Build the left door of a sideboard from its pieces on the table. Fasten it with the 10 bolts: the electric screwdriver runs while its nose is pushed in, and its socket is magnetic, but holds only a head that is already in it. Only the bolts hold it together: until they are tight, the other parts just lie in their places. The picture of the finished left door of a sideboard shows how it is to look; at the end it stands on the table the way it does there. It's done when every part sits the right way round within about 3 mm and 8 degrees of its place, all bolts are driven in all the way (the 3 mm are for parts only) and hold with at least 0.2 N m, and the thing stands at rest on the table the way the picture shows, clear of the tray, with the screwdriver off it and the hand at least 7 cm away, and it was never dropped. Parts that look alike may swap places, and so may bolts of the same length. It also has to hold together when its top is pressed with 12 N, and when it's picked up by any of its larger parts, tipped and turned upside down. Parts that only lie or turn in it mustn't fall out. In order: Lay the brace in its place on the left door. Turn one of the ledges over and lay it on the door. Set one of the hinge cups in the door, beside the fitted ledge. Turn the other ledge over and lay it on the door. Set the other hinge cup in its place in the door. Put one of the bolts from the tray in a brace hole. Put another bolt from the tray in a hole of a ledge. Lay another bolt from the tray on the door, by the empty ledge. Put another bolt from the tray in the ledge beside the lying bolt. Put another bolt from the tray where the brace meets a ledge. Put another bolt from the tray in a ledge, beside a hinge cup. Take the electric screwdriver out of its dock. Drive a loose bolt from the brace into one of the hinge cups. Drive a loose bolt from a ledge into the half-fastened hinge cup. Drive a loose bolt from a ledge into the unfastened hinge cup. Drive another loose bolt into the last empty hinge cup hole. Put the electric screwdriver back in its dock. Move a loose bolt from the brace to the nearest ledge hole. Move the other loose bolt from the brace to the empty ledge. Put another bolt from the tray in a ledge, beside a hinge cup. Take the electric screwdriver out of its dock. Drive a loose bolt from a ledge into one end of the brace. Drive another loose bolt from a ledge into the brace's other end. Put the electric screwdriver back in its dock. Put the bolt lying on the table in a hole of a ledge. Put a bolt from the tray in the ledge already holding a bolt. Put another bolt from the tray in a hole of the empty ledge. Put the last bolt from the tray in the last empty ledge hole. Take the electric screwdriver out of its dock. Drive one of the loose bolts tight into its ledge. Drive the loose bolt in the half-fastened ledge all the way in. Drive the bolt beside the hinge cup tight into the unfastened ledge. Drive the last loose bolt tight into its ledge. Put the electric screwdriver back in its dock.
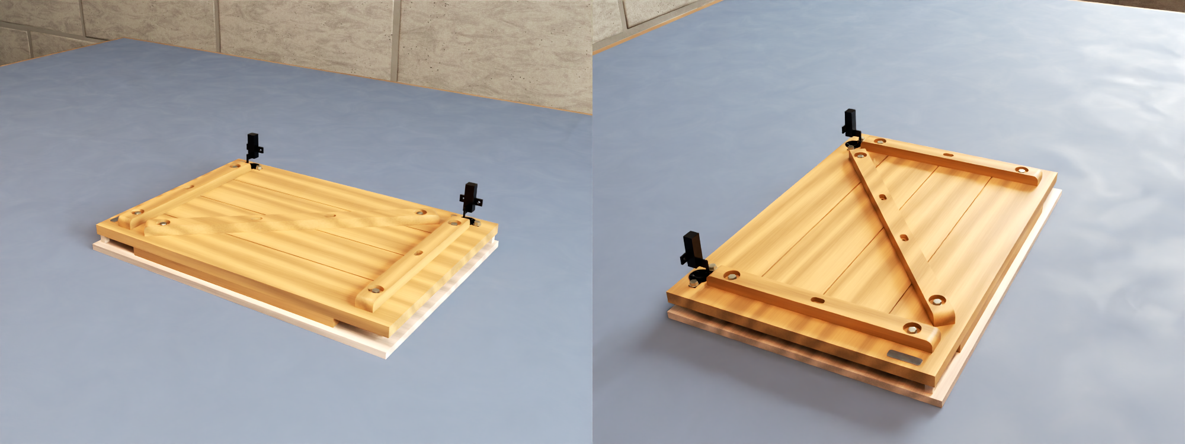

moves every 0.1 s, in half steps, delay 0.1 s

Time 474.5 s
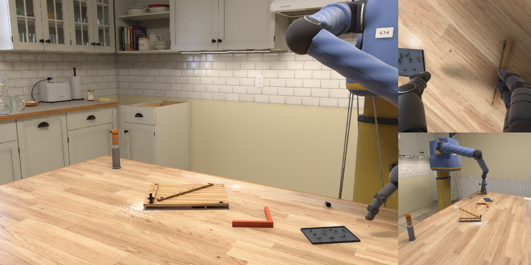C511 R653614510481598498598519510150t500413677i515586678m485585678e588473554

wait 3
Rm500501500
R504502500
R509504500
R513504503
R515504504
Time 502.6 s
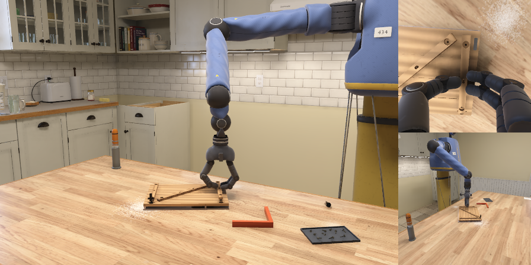C511 R520617586499600500600501501008t500482659i515513660m485513660e523460669

Rm500496498
hold
hold
hold
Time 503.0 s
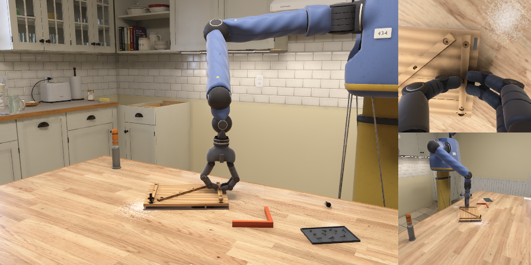C511 R521618586498600501600502501008t500482659i515513660m485513660e523461669

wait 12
R503498501
R503500501
R503500501
R502500499
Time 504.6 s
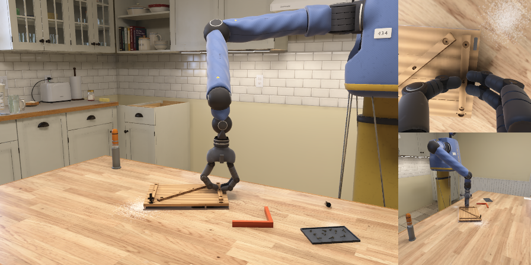C511 R521619586498600501600502501008t500482659i515513660m485513660e523461669

R502500499
R503500501
R503500501
R503496501
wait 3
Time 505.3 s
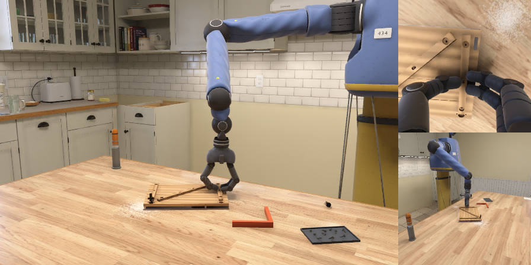C511 R521619586498600501600502501007t500483659i515512660m485512660e523462669

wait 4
Rt500504498i500497499
Rt500502499i500498499m500498499
Rt500499500i500501500m500501500
Rt500498500i500502500m500502500
Rt500496500i500504500m500504500
Rt500492500i500509500m500510500
Ri500510500m500510500
hold
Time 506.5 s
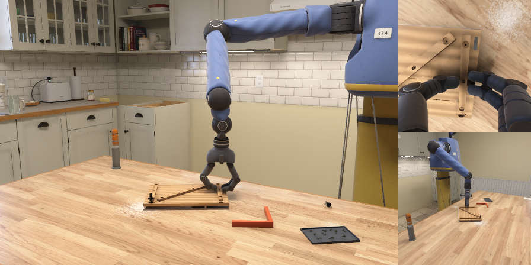C511 R521619586498600501600502501019t500477659i515518660m485519660e523461669

hold
hold
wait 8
R503490501
R504478500
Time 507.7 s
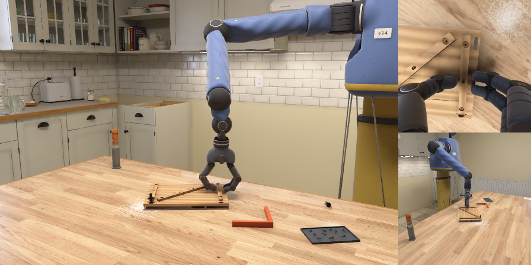C511 R521619586498600501600502501027t500474659i515524660m485524660e523461669

R504462500
R501450502499500498500
R499448503
R503458501499500498500
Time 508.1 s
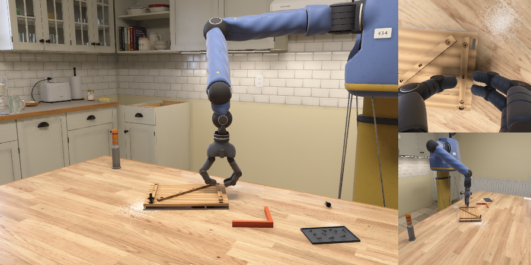C511 R521612586499600500600501501027t500474659i515524660m485524660e523458672

R503472501
hold
hold
hold
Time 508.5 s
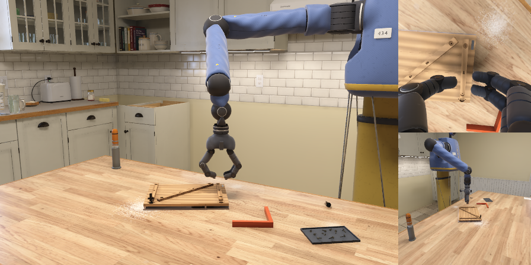C511 R521606586499600500600501501027t500474659i515524660m485524660e523456675

hold
hold
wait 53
R504494500t500502500
R505482497i500499500m500499500
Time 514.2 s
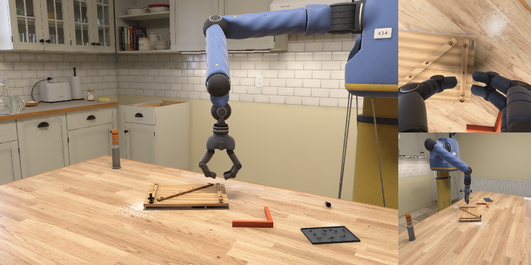C511 R521606586499600500600501501027t500474659i515524660m485524660e523456675

R509470496500498500500
R524472495500494500500e499488498
R539480494500486500500
R550490493500466500500
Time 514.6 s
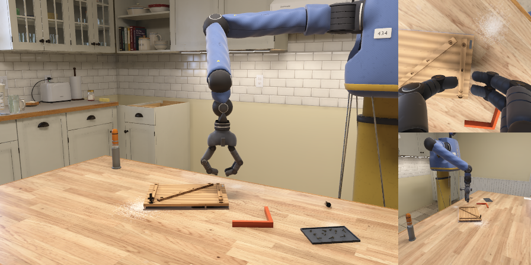C511 R523602586500600500600500503025t500476659i515523660m485523660e523454676

R560502495500448500500
R574508492500440500500e500500473
R589510491500436500500
R597508488500434500500
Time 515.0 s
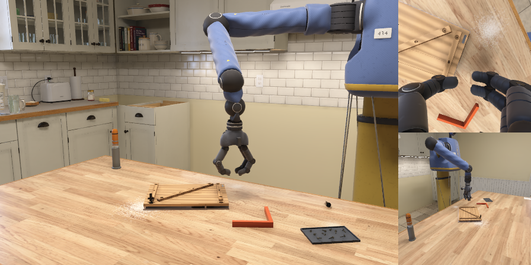C511 R536602584499600499593501537025t500476659i515523660m485523660e523453672

R598508487500434500500e502520463
R597506483500434500500e503528465
R598508485500432500500
R598512487502434499500
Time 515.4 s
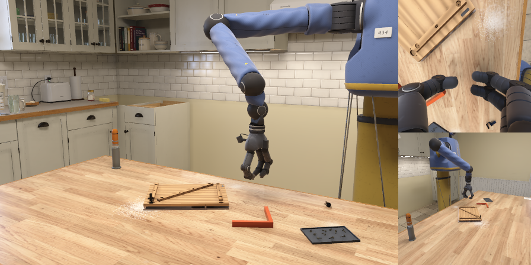C511 R557605581499600499562501578025t500476659i515523660m485523660e523457664

R598512485502434499500
R598510487499434498500e508512436
R599508489499434498500
R598508491500434500500
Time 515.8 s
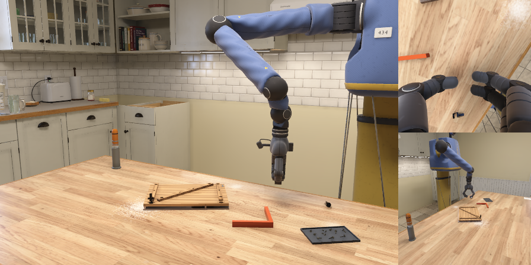C511 R579608577500600500515500599025t500476659i515523660m485523660e525460649

R599508489500434500500
R597514488500434500500
R595512489499434498500e523542442
R585508487499438498500
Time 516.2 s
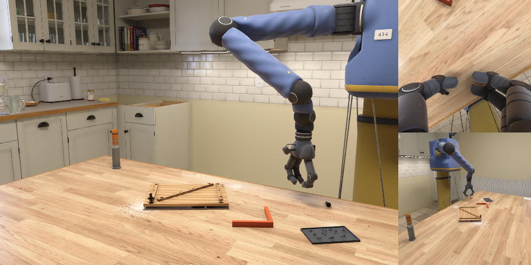C511 R597610575500600499471500596025t500476659i515523660m485523660e529464631

R572506489500442500500
R555504489500450500500
R541504493502464499500
R536506496500482500500
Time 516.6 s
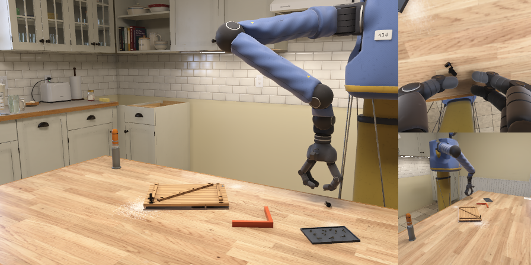C511 R616613572500600500428500569025t500476659i515523660m485523660e534470618

R531510496
R523514497
R513518500500500500500
R507512501
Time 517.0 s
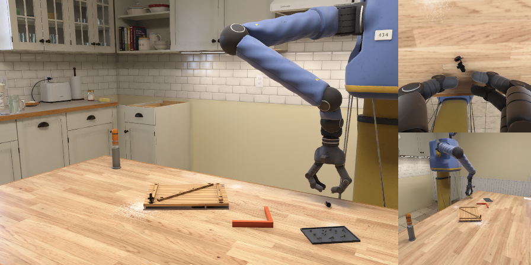C511 R622615571500600500422500563025t500476659i515523660m485523660e538473612

hold
hold
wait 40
R503498501
R501506502500498500500
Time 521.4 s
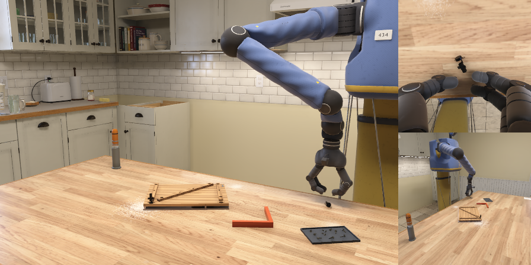C511 R623617571500600500422500563025t500476659i515523660m485523660e538474611

R500520500500496500500
R500524500500496500500
R500520500
R502518499
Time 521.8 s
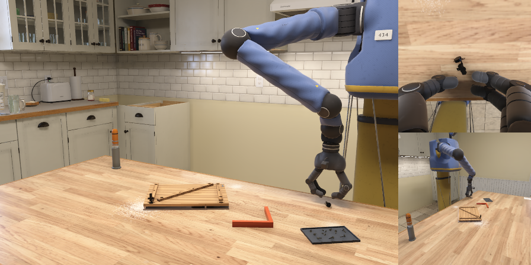C511 R622621571501600500421500561025t500476659i515523660m485523660e539477611

R502516499
R502510499
R503504501
hold
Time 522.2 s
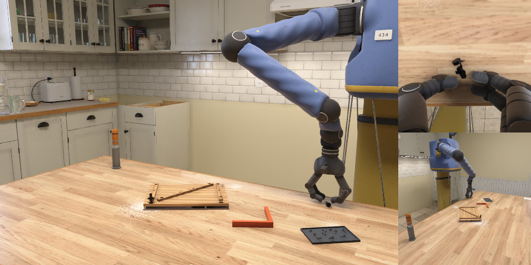C511 R622625571501600500421501561025t500476659i515523660m485523660e539479612

hold
hold
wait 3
R502500499
hold
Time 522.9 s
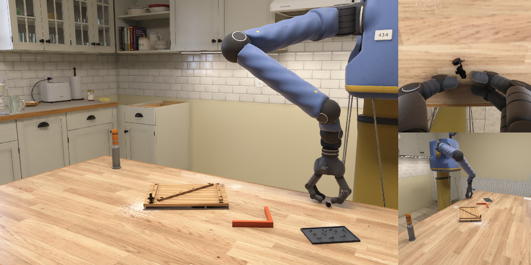C511 R622625571501600500421501561025t500476659i515523660m485523660e539480612

R501500502
R501502502
hold
R502502499
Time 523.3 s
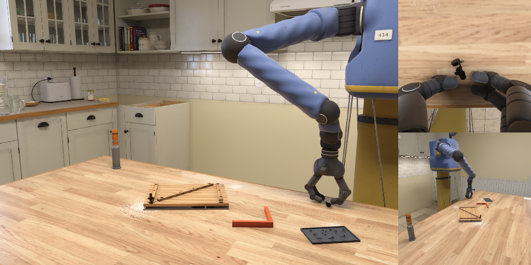C511 R622626571501600500421501561025t500476659i515523660m485523660e539480612

R504502498
R504502498
hold
R503498501
hold
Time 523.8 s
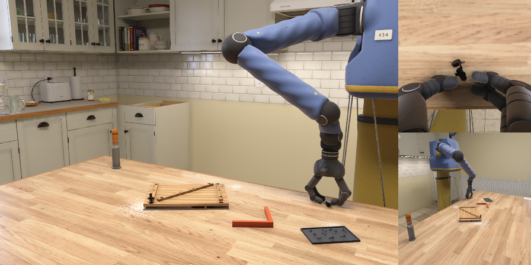C511 R622627571501600500421501561024t500476659i515523660m485523660e539481612

hold
hold
hold
Rm500499501
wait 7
Rm500501500
hold
hold
hold
R503494501
R504488500
R504488500501500502500
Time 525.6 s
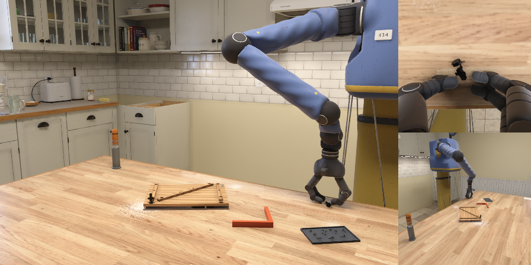C511 R622626571501600500421501561024t500476659i515523660m485523660e539481612

hold
R503496501
hold
hold
hold
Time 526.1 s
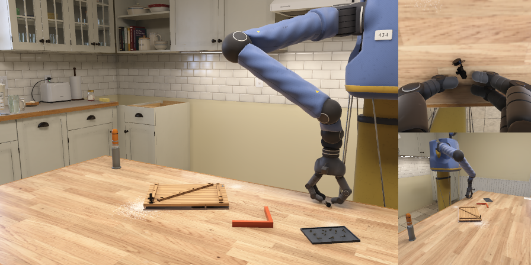C511 R622625571500600500421500561024t500476659i515523660m485523660e540480611

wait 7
Rt500502500i500499500m500498500
Rt500505500i500495500m500495500
hold
Rt500504500i500495500m500495500
Rt500503500i500495500m500495500
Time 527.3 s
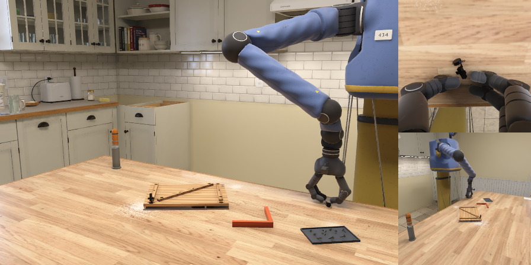C511 R622625571500600500421500561016t500480659i515519660m485519660e540480611

Rt500503500i500495500m500495500
Rt500503500i500495500m500495500
Rt500504500i500495500m500495500
Rt500504500i500495500m500495500
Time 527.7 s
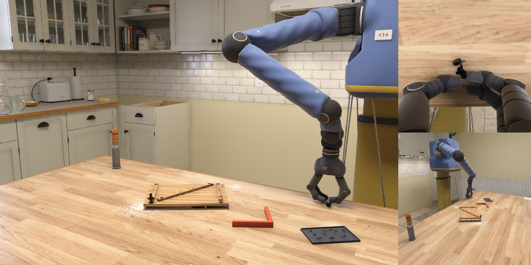C511 R622625571500600500421500561007t500484659i515513660m485513660e540480611

Rt500504500i500495500m500495500
Rt500504500i500495500m500496500
Rt500501498i500499499m500500499
Rt500502497i500498498m500500499
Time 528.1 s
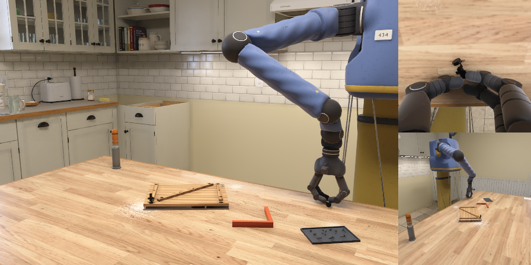C511 R622625571500600500421500561000t500486660i515511661m485508660e540480611

Rt500503497m500500499
Rt500504497i500496498m500498499
Rt500504498
hold
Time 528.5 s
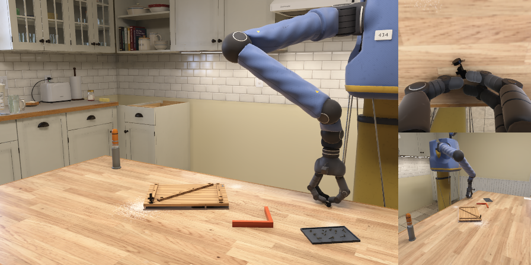C511 R622625571500600500421500561000t500486659i515511660m485507659e540480611

hold
R502492499t500503498i500496499
R501482497t500502499i500497499m500500501
R501474493m500501501
R497468490
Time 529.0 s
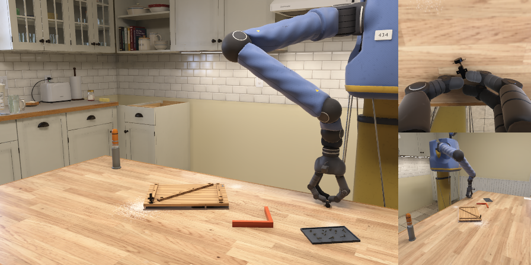C511 R622624571500600500421500561000t500487659i515511660m485506659e539479611

R496468487t500501500
R497470486
R501474484i500498499m500501500
R502478481
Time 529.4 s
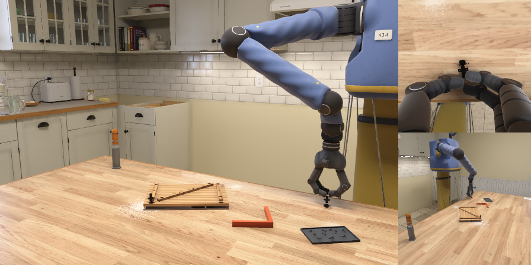C511 R621618568500600500421500561000t500487659i515511660m485507659e538474610

R502484486t500501499
R502492495
hold
hold
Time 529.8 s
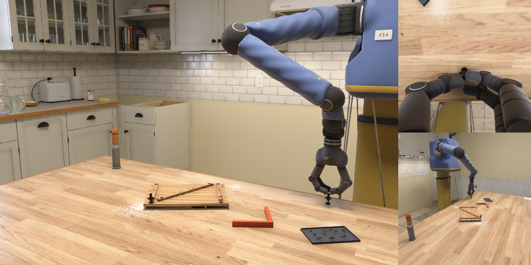C511 R621614565500600500421500561000t500487659i515510660m485508660e539472609

hold
Ri500498499
hold
hold
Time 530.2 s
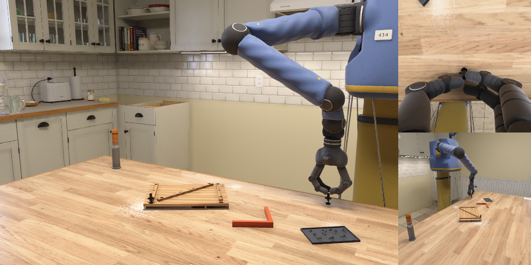C511 R621614565500600500421500561000t500487659i515510660m485508660e539472609

hold
hold
hold
hold
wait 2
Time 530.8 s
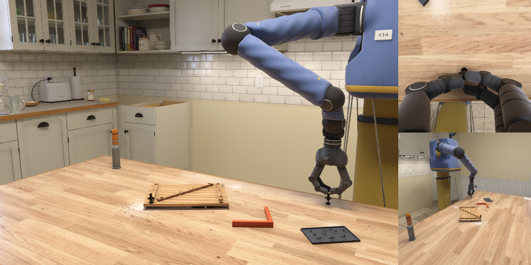C511 R621614565500600500421500561000t500487659i515510660m485508660e539472609

hold
hold
hold
hold
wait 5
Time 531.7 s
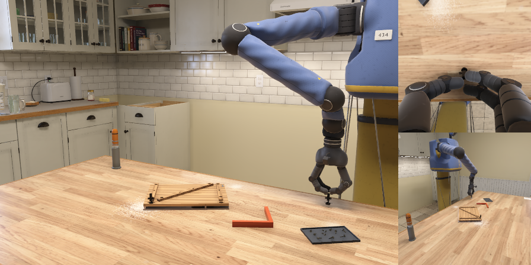C511 R621614565500600500421500561000t500487659i515509660m485508660e539472609

hold
hold
hold
hold
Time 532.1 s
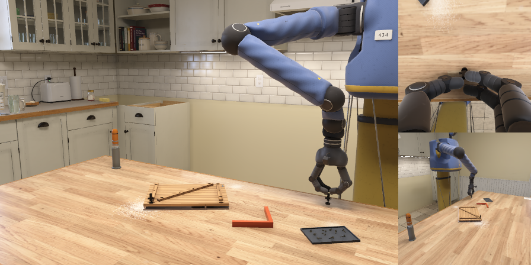C511 R621614565500600500421500561000t500487658i515509660m485508660e539472609

hold
hold
hold
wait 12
R502498499502500499500
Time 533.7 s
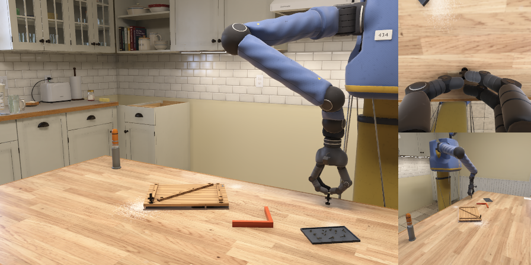C511 R621614565500600500421500561000t500487658i515509660m485508660e539472609

R500502496508500494500
R496506493513500491500
R497506495510500493500
R499502498505500497500
